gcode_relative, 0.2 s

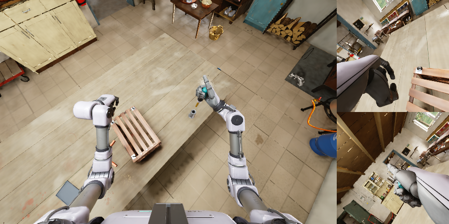R 506 -116 405, 3 99 11, 99 -5 13, 0, tips 67 94 80, 21 32 65, 5 30 60, -10 27 56, -27 38 69. L 494 323 239, 0 5 -100, -99 10 0, 1, tips 16 -35 109, 22 -59 110, 5 -44 74, -11 -40 66, -27 -37 60. Base. Head 0 69. Camera 216 0 869, 36 0 -93, 0 -100 0

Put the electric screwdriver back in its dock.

T1 G91 G1 X0.0 Y0.0 Z0.0 A0.0 B0.0 C0.0 S0.4
T2 G91 G1 X0.0 Y0.0 Z0.0 A0.0 B0.0 C0.0 S1.0
M100 (base) 11.1 -14.3 0.0
